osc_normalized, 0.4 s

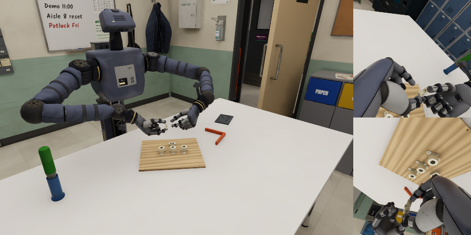R 485 -36 179, 62 77 12, -6 21 -98, 15, tips 15 27 124, 15 70 125, 6 44 65, -10 42 58, -22 41 52. L 516 -2 192, -58 -70 -40, -81 57 18, 13, tips 15 -27 124, 15 -67 125, 6 -43 74, -10 -41 66, -21 -39 60. Camera 1186 -616 624, -66 63 -41, 69 73 0

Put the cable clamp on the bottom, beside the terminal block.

[0.000, 0.000, 0.000, 0.000, 0.000, 0.000, 0.99, 0.000, 0.000, 0.000, 0.000, 0.000, 0.000, 0.000, 0.000, 0.000, 0.000, 0.000, 0.000, 0.000, 0.000, 0.000, -0.062, -0.078, -0.047, 0.007, -0.017, 0.017, 0.73, 0.000, 0.000, 0.000, 0.000, 0.000, 0.000, 0.000, 0.000, 0.000, 0.000, 0.000, 0.000, 0.000, 0.000, 0.000]
